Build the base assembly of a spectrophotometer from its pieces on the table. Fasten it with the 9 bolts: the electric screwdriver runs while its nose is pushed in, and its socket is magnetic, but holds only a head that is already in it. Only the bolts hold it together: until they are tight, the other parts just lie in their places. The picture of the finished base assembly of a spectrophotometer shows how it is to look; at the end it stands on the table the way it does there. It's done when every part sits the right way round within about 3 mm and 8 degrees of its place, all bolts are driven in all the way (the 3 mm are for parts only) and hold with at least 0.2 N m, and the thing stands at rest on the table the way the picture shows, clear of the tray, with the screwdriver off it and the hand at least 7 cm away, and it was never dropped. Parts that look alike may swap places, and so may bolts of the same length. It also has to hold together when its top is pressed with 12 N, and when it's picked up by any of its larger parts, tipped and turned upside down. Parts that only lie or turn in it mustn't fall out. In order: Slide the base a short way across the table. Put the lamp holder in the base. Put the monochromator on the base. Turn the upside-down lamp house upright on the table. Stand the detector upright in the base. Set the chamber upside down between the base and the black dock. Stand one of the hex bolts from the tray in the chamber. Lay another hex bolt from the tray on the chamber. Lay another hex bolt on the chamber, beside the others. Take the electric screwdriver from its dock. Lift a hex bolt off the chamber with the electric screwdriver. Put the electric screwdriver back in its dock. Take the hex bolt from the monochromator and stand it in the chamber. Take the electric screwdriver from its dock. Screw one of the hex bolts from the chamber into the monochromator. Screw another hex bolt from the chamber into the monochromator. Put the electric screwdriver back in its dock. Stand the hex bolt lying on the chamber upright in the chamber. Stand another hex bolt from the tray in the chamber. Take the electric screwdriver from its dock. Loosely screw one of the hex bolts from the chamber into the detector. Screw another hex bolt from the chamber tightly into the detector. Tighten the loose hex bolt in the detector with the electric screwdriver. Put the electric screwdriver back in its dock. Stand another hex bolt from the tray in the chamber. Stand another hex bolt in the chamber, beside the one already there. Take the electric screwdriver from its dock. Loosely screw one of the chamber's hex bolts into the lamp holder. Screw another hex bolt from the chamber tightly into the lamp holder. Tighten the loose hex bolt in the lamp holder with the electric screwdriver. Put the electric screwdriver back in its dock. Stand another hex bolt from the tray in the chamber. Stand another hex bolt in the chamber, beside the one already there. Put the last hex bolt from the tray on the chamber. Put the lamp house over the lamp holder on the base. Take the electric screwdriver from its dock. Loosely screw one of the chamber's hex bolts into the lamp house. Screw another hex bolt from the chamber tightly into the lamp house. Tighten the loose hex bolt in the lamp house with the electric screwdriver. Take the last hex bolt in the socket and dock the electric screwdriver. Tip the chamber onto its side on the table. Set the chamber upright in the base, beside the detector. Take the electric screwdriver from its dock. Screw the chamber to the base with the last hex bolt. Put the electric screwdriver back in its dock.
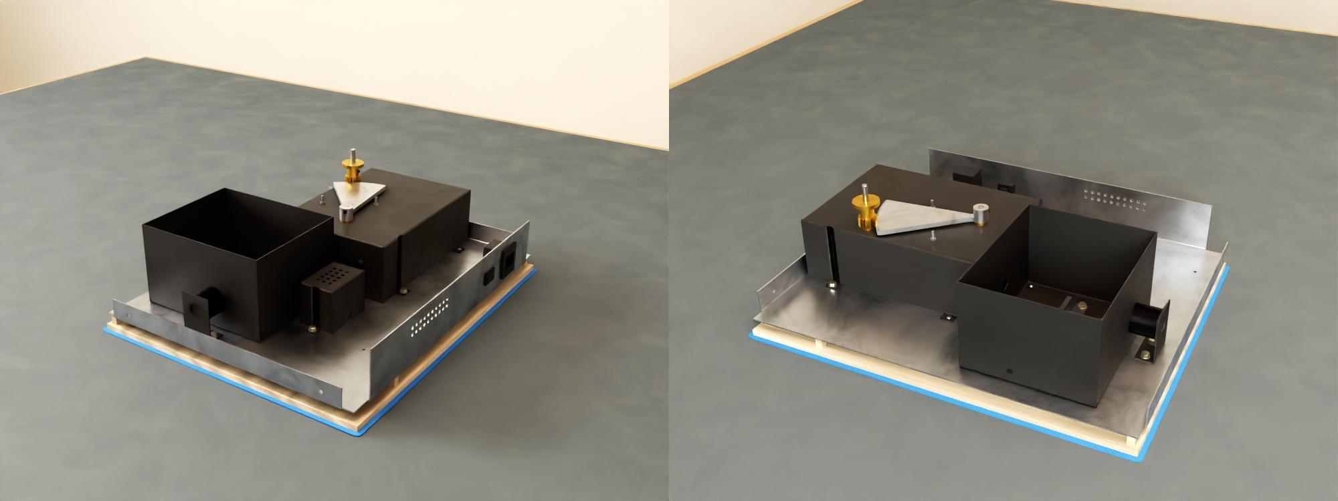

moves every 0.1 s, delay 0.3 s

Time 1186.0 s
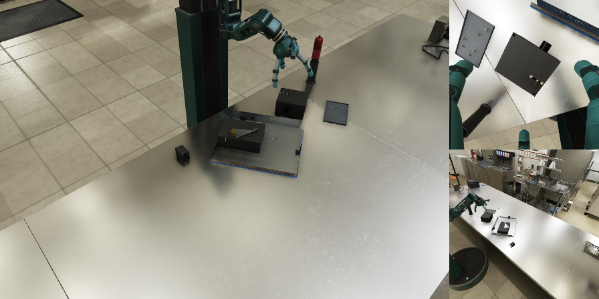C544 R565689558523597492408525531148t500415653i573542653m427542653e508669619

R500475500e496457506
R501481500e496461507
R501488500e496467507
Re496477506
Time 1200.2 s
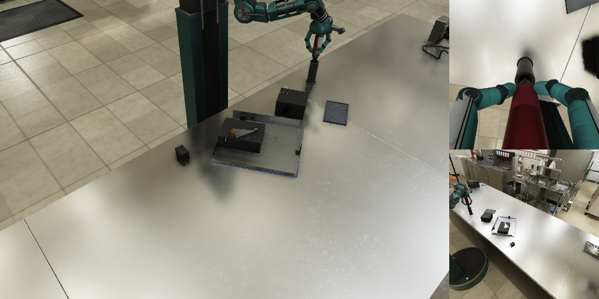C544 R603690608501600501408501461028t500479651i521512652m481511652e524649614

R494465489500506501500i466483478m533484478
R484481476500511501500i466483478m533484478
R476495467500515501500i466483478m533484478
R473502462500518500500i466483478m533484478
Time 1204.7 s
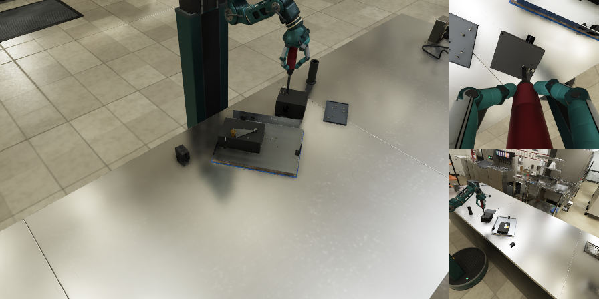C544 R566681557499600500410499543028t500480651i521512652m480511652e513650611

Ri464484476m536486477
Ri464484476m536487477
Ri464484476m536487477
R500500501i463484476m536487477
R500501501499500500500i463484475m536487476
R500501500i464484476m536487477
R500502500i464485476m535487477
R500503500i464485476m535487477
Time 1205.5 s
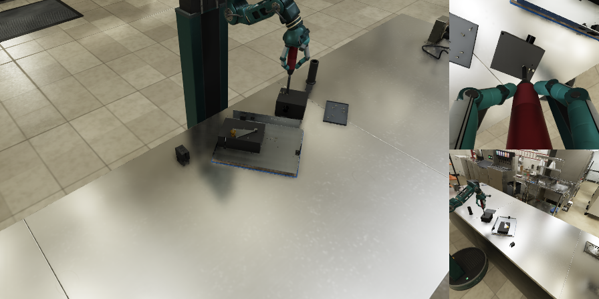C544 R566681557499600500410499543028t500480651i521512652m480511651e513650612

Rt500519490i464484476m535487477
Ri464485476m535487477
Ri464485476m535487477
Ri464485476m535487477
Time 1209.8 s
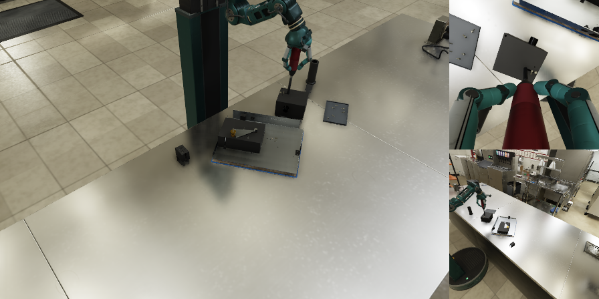C544 R568681557498600499410499543028t500479651i521512652m480511651e514650611

R499488501i463486476m536489477
R505485499i463486476m536489477
R512485497i463486476m536489477
R511490497i463486476m536489477
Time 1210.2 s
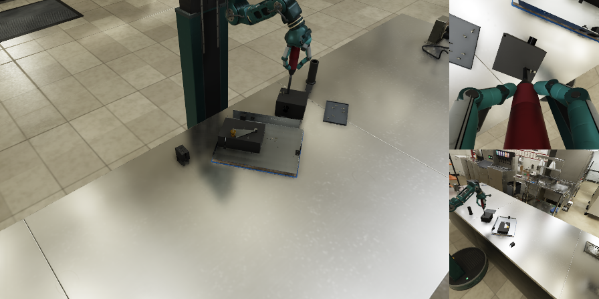C544 R568679557498600500410499543028t500479651i521512652m480511651e515650610

Ri463486476m536489477
Ri463486476m536489477
Ri463486476m536489477
Ri463486476m536489477
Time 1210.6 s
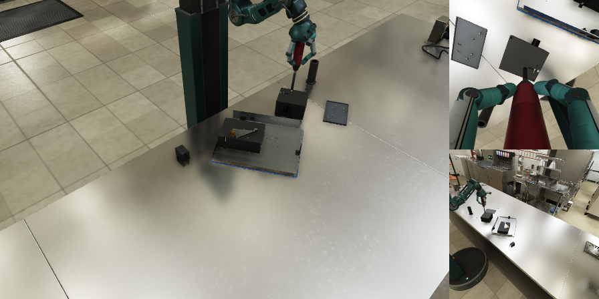C544 R571675555498600500410499543028t500479651i521512652m480511651e518649607

Ri463486476m536489477
Ri463486476m536489477
Ri463486476m536489477
Ri463486476m536489477
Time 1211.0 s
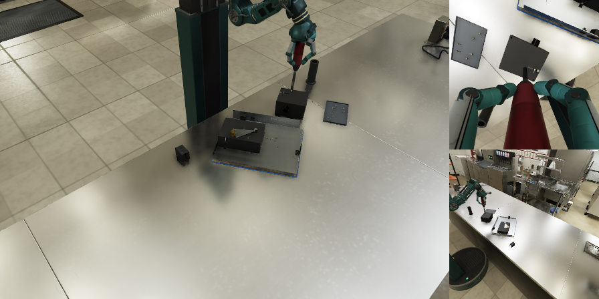C544 R571675556498600499410499543028t500479651i521512652m480511651e518649607

Ri463486476m537489477
Ri463486475m537489477
Ri463486475m536489477
Ri463486476m536490478
Ri463486476m536490478
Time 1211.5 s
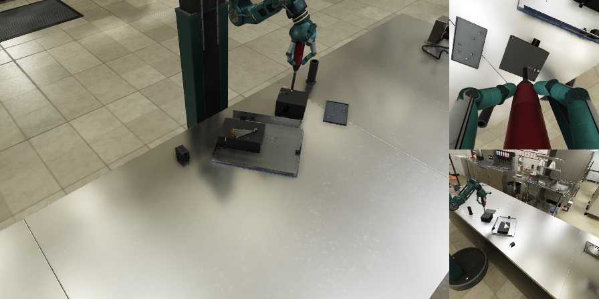C544 R571675556498600499410499543028t500479651i521512652m480511651e518649607

Ri463486476m537489477
Ri463486475m537489477
Rt500517491i463486475m537490477
Ri463487476m536490478
Ri463487476m536490478
Ri463486475m537490477
Ri462486475m537490477
Ri463486475m537490477
Ri463487476m537490478
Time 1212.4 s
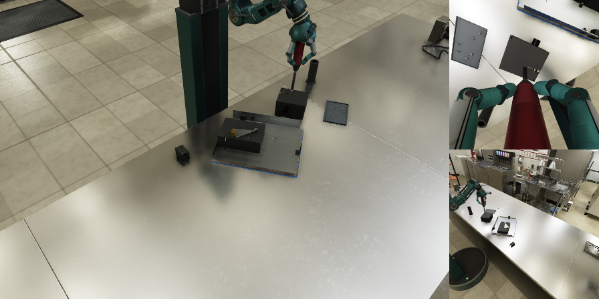C544 R571675556498600499410499543028t500479651i521512652m480511651e518649607

Ri463487476m537490478
Ri463487476m537490478
Ri462486475m537490477
Ri462486475m537490477
Ri462487476m537490477
Ri463487476m537490477
Ri463487476m537490477
Ri462487475m537490477
Ri462487475m537490477
Rt500517492i462487475m537490477
Ri462487476m537490477
Ri462487476m537490477
Ri462487475m537490477
Ri462487475m537490477
Ri462487475m537490477
Ri462487475m537490477
Ri462487475m537490477
Ri462487475m537490477
Rt500516492i462487475m537490477
Ri462487475m537490477
Ri462487475m537490477
Ri462487475m537490477
Ri462487475m537490477
Ri462487475m537490477
Ri462487475m537491477
Ri462487475m538491477
Ri462487475m538491477
Ri462487475m538491477
Ri462487475m537491477
Ri462487475m537491477
Ri462487475m538491477
Ri462487475m538491477
Ri462487475m538491477
Ri462487475m538491477
Ri462487475m538491477
Ri462487475m538491477
Ri462487475m538491477
R499499499i462488475m538491477
R494498493500502500500i462488475m538491477
R487497486500505500500i462488475m538491477
R478495479500509500500i462488475m538491477
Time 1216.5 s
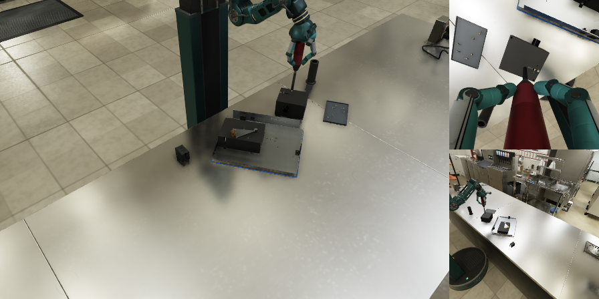C544 R571675555498600499410499543028t500479651i521512652m480511651e518649607

R472494473500511500500i462488475m538491477
R468494468500512500500i462488475m538491477
R465494466500513500500i462488475m538491477
R464494465499514500500i462488475m538491477
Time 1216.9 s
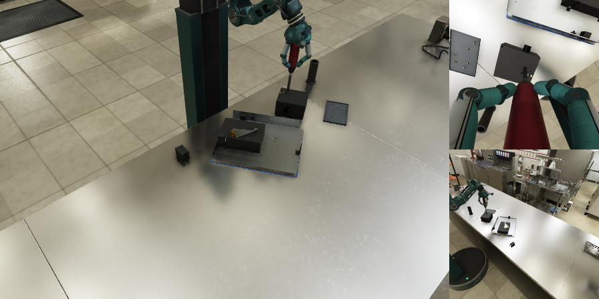C544 R563674547499600500415499553028t500479651i521512652m480511651e517649604

R465494465499514501500i462488475m538491477
R466495467499513501500i462488475m538491477
R469495470499512500500i462488475m538491477
R475496477500509500500i462488475m538491477
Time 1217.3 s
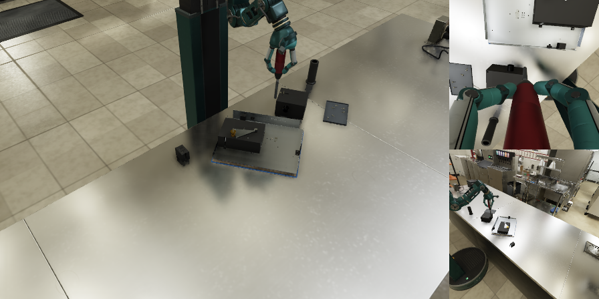C544 R547672533499600500428499569028t500479651i521512652m480511651e516648598

R483496484500506500500i462488475m538491477
R491497492499503501500i462488475m538491477
Ri462488475m538491477
Ri462488475m538491477
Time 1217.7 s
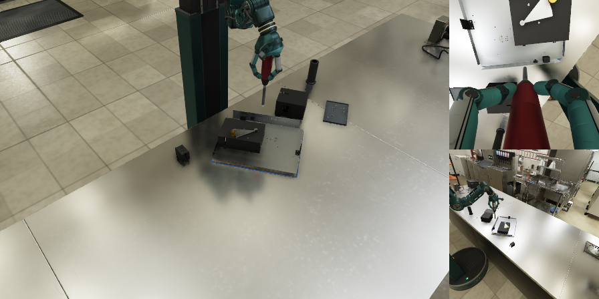C544 R536670522499600500438499579028t500479651i521512652m480511651e514646592

R501499501500500500500i462488475m538491477
R500499500i462488475m538491477
Ri462488475m537491477
R500498500i462488475m537491477e501503497
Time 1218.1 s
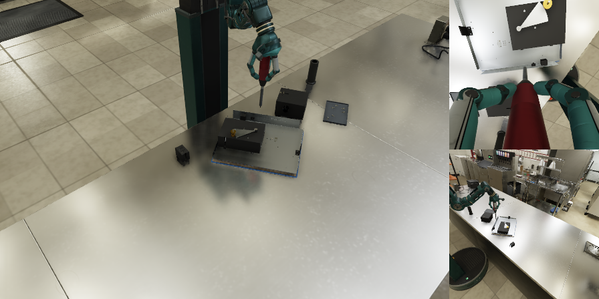C544 R535670522499600500439499579028t500479651i521512652m480511651e514646591

Ri462488475m538491477e501507495
Ri462488475m538491477e501510494
R500499500i462488475m538491477e501509494
Ri462488475m537491477
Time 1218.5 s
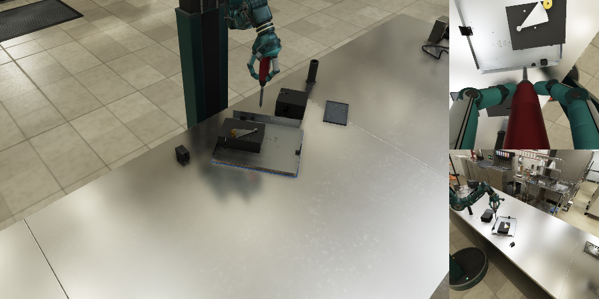C544 R535670522499600500439499579028t500479651i521512652m480511651e514648591

Ri462488475m537491477
Ri462488475m538491477
Ri461488475m538490477
Ri462489475m538491477
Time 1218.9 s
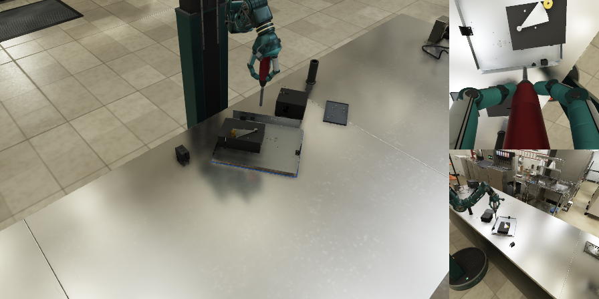C544 R535670521499600500439500579028t500479651i521512652m480511651e514650589

Ri462489475m537491477
Ri462489475m537491477
Ri462489475m537491477
Ri462489475m537491477
Ri462489475m537491477
Ri462489475m537491477
Ri462489475m537491477
Ri462489475m537491477
R497499498500501500500i462489475m537491477
R490500493501504501500i462489475m537491477
R482502487502506502500i462489475m537491477
R474504481502509503500i462489475m537490477
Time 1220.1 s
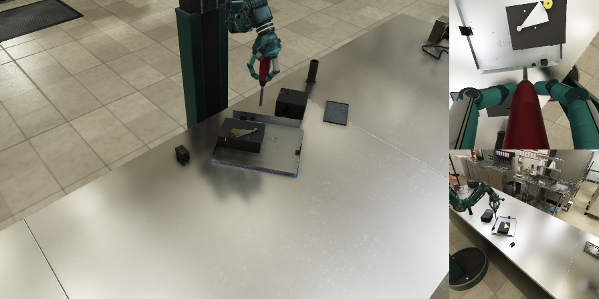C544 R535670522499600500439499579028t500479651i521512652m480511651e514650589

R467505475502511503500i462489475m537490477
R464506473502512503500i462489475m537490477
R463506471502513502500i462489475m537490477
R464506469501513502500i462489475m537490477
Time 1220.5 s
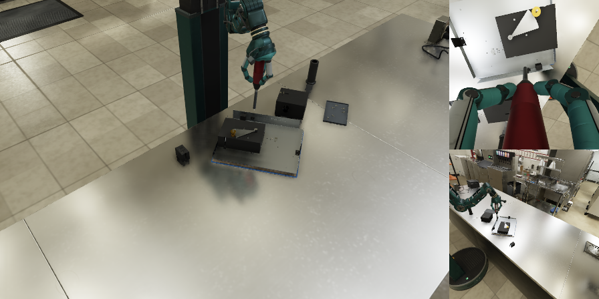C544 R526672515496600503448495585028t500479651i521512652m480511651e512648583

R466507467499513501500i462489475m537490477
R470509465497513499500i462489475m537490477
R475513467495511497500t501516492i462489475m537490477
R482519471494509497500i462489475m537490477
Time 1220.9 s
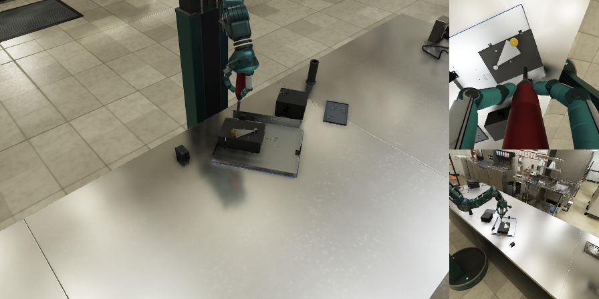C544 R510676503494600507465491593028t500479651i521512652m480511651e507643574

R489523480495506498500i462490475m537490477
R495524491497503499500t501516492i462490476m536491479
R499525500i462490477m535492482
R502523504t500525486i468481480
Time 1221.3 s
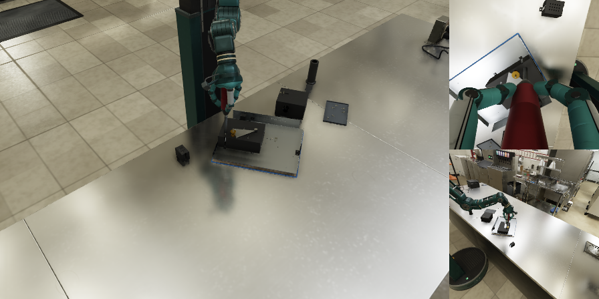C544 R500682489498600501480498598028t500479651i521512651m481511650e503639569

hold
Rm529483485
hold
R501515504i467481479m529483486
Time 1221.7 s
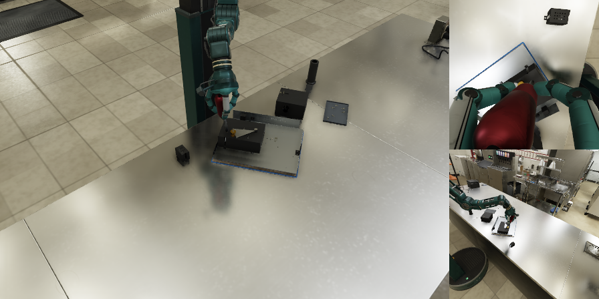C544 R498684487500600500482500598029t500478652i521512651m481511647e503639568

hold
Ri467481478
hold
hold
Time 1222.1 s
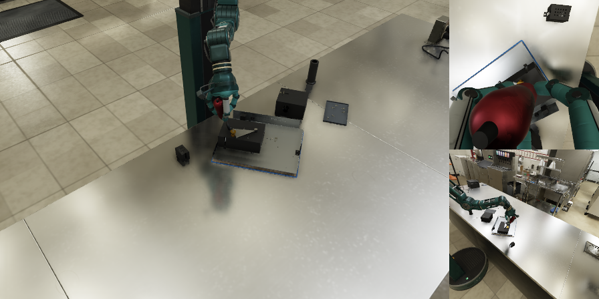C544 R499686487500600502482498598029t500476653i521512651m482511646e503639568

hold
hold
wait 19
Ri467480478
hold
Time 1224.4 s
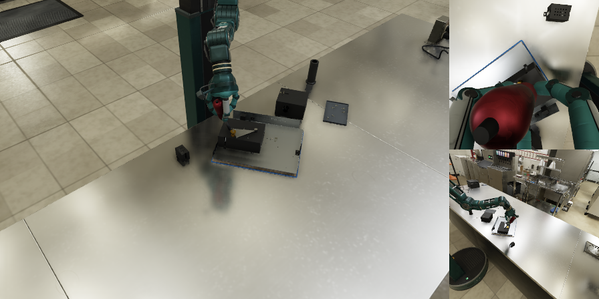C544 R499686487500600501482499598029t500476653i521512651m482511646e503639568

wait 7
Ri467480478
Ri467480478
Ri467480478
Ri467480478
Ri467480478
Ri467480478
Ri467480478
Ri467480478
Ri467480478
Ri467480478
Ri467480478
Ri467480478
hold
hold
hold
Ri467480477
Ri467480477
Ri467480477
Ri467480477
Ri467480477
Ri467480477
Ri467480477
Ri467480477
Ri467480477
Ri467480477
Ri467480477
Ri467480477
Ri467480477
Ri467480477
Ri467480477
Ri467480477
Ri467480477
Ri467480477
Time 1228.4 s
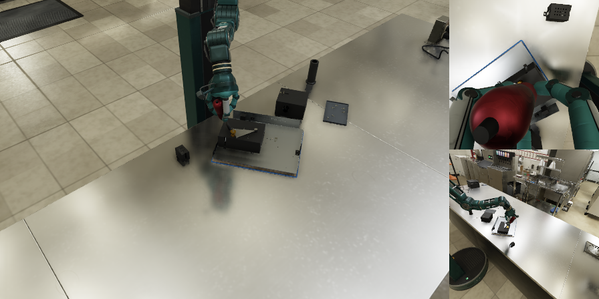C544 R499686487500600502482499598029t500476653i521512651m482511646e503639568

Ri467480477
Ri467480477m529483485
Ri467480477
Ri467480477
Ri467480477
Ri467480477
Ri467480477
Ri467480477
Ri467479477
Ri467479477
Ri467479477
Ri467479477
Ri467479477
Ri467479477
Ri467479477
Ri467479477
Ri467479477
Ri467479477
Ri467479477
Ri467479477
Ri467479477
Ri467479477
Ri467479477
Ri467479477
Ri467479477
Rt500526486i467479477
Ri467479477
Ri467479477
Ri467479477
Ri467479477
Ri467479477
Ri467479477
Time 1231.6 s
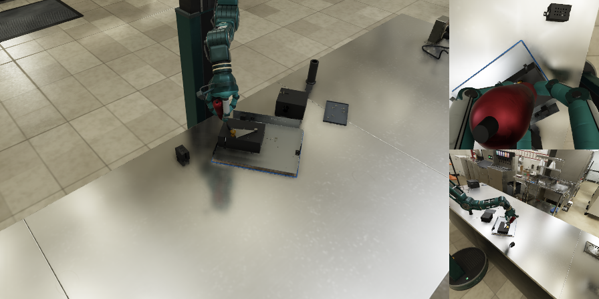C544 R499686487500600501482499598029t500476653i521512651m482511646e503639568

Ri467479477
Ri467479477
Ri467479477
Ri467479477
Ri467479477
Ri467479477
Ri467479477
Ri467479477
Ri468479477
Ri468479477
Ri468479477
Ri468479477
Ri468479477
Ri468479477
Ri468479477
Ri468479477
R501508503i468479477
R501506502i468479477
R502505502i468479477
R502503502i468479477
R501502502i468479477
R501501501i468478477m529483484
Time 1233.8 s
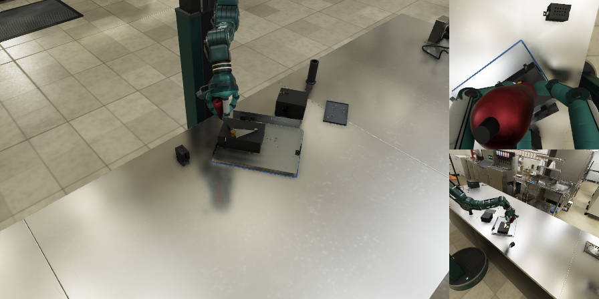C544 R499686488500600502482498598029t500476653i521512651m482511646e503639568

R501499501i468478477
R501498500i468478477
R501497500i468478477m529483483
R501497500i468478477m529483482
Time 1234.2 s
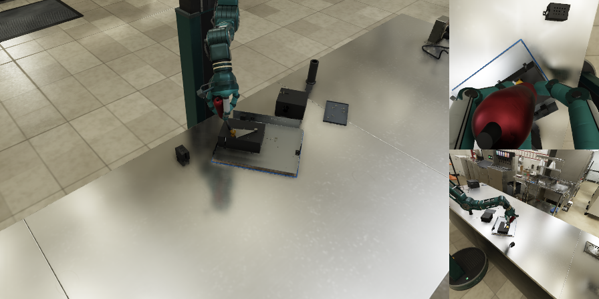C544 R499685488500600502482498598029t500476653i521512651m482510647e503640569

Ri468478477m530482480
R501499501i468478477
Ri468478477
Ri468478477
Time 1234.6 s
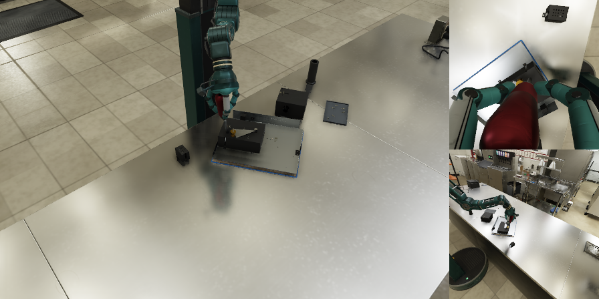C544 R499684488499600501482499598028t500477652i521512651m482510649e503640569

Ri468478477
Rt500524487i468478477m531482479
Ri468478477
Ri468478477
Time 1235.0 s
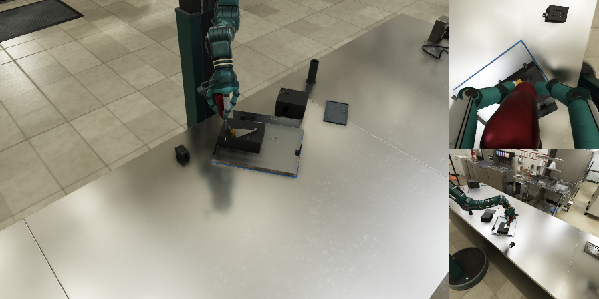C544 R499684488499600500481500598028t500477652i521512651m482510649e503640569

Ri468478477
Ri468478477m531482478
Ri468478477
Ri468478478
Ri468478478
Ri468478478
Ri468478477m531482477
Rt500524488i468478478
Ri468478478
Ri468478478m532482477
Ri468478478
Ri468478478
Ri468478477m532482476
Ri468478478
Ri468478478
Ri468478478
Rt501523488i468478477
Ri468478477m532482475
Rt501523488i468478478m532482475
Ri468478478m532482475
Ri468478478m532482475
Rt501523489i468478478m532482475
Rt501523489i468478478m533482475
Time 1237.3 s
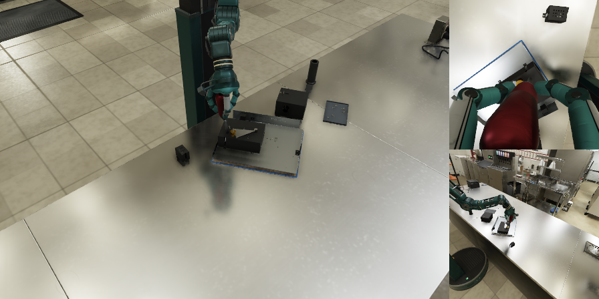C544 R499684488499600500481500598028t500477652i521512652m483510649e503640569

Rt501523489i468478478
Rt501523489i468478478
Rt501523489i468478478
Rt501523489i469478478m533482474
Rt501523489i469478478m533482474
Rt501523489i469478478m533482474
Rt501523489i469478478m533482474
Rt501523489i469478478m533482474
R500498500t501523489i469478478m533482474
R500495501t501523489i469478478
R500489500t501523489i469478478
R500483500t501523489i469478478m533482473
R500477500t501523489i469478478m533482473
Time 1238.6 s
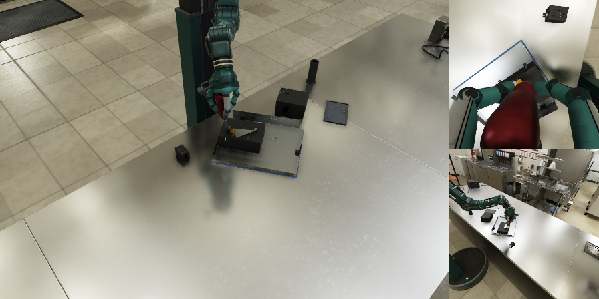C544 R499683488499600500481500598028t500477653i521512652m483510649e503640569

R500470500t501522489i469478478m533482473
R500466499t501522489i469478478m533482473
R500470499t501522489i469478478m533482473
R500479500t501522489i469478478
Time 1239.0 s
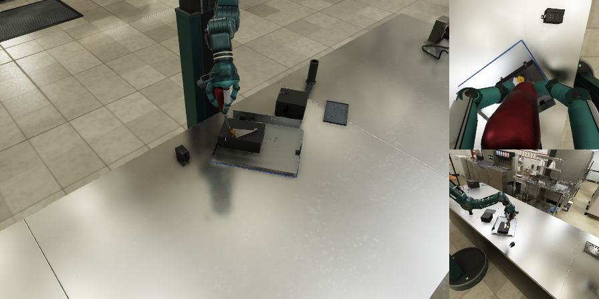C544 R499674488499600500481500598028t500477653i521512652m483510648e503639567

R500489501t501522489i469478478
Rt501522490i469478478
Rt501522490i469478478m533482474
Rt501522490i469478478m533482474
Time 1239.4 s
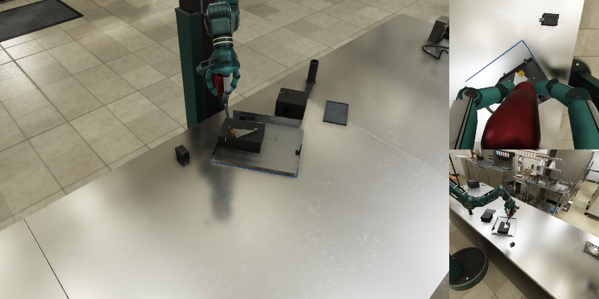C544 R499665488499600500481500598028t500477653i521512652m483510648e503636564

Rt501522490i469478478m533482474
Rt501522490i469478478m533482474
Rt501522490i469478478m533482474
Rt501522489i469477478m533482474
Rt501522489i469477478m533482474
Rt501522490i469477478m533482474
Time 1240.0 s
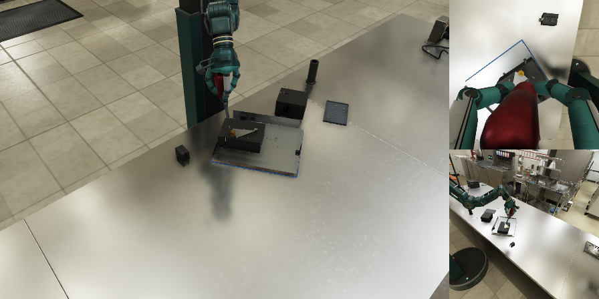C544 R499665488499600500481500598028t500477653i521512652m483510648e503636564

Rt501522490i469477478m533482474
Rt501522490i469477478m533482474
Rt501522489i469477478m532482474
Rt501522489i469477478m532482474
Rt501522489i469477478
Rt501522489i469477478
Rt501522489i469477478
Rt501522489i469477478
Rt501522489i469477478
Rt501522489i469477478
Rt501522489i469477478
Rt501522489i469477478
Rt501522489i469477478
Rt501522489i469477478
Rt501522489i469477478m532482474
Rt501522489i469477478m532482474
Rt501522489i469477478m532482474
Rt501522489i469477478m532482474
Rt501522489i469477478
Rt501522489i469477478
Rt501522489i469477478
Rt501522489i469477478
Rt501522489i469477478
Rt501522489i469477478
Rt501523489i469477478
Rt501523489i469476478
Rt501523489i469476478
Rt501523489i469476478m532482475
Rt501523489i469476478m532482475
R501498502t501523489i469476477
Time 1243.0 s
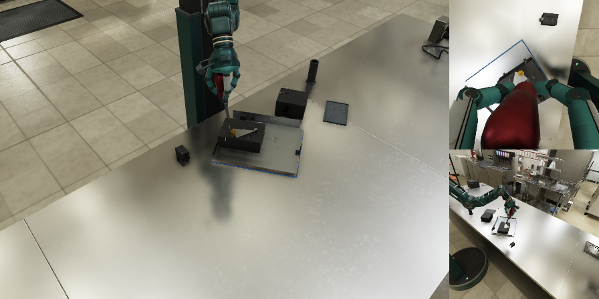C544 R499665488499600500481500598028t500477653i521512652m483510648e503636564

R506498508499496499500t501523489i469476477
R512499515499492499500t501523489i469476477
R518499523498487499500t501523489i469476477
R523499528498484498500t501523489i469476478m532482475
R526499532498483498500t501523489i469476478m532482475
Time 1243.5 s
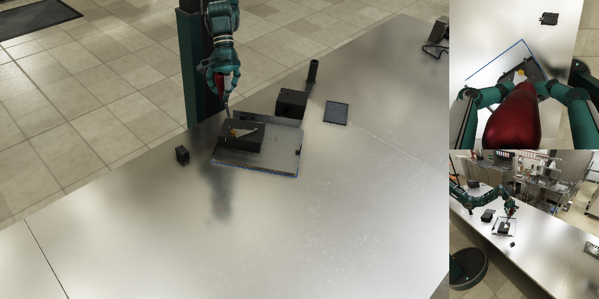C544 R501665490500600499478501597028t500477653i521512652m483510648e503638567

R527499533498482498500t501523489i469476478m532482475
R526499534498481498500t501523489i469476477
R526499534499481497500t501523489i469476477m532482475
R526499533499482497500t501523489i469476477m532482475
